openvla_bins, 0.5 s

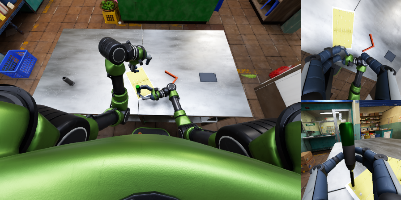R -78 -67 769, -97 -24 0, 22 -91 36, 23, tips 0 -24 145, 12 16 146, -12 17 146. L -49 -191 588, 9 7 99, 88 -47 -5, 49, tips 0 34 146, 12 -32 146, -12 -33 147. Base. Camera 1577, 0 -36 -93

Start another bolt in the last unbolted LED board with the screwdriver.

128 126 124 128 128 128 16 128 128 128 128 128 128 128 128 128 128 128 128 128 128 128 99 128 128 128 128 128 128 128 128 128 128 128 128
